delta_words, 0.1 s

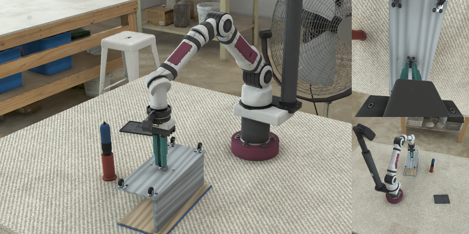R -68 736 1331, -1 100 2, 88 2 -47, 9. Camera 887, -1 41 91, 100 3 0

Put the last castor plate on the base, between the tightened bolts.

R down 1 tipaway 0 open 15
